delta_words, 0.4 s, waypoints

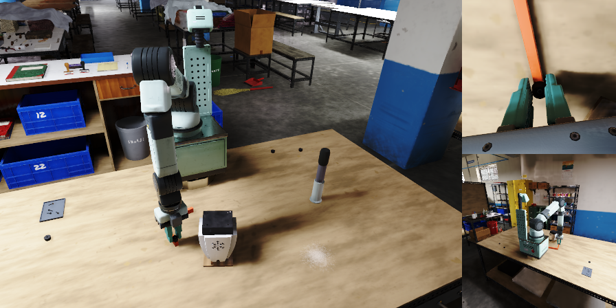R -182 763 737, 0 100 0, 84 0 55, 20. Camera 797, 1 52 86, 100 -1 0

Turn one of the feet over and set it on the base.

R right 3 up 28 near 1 tipaway 0 close 1
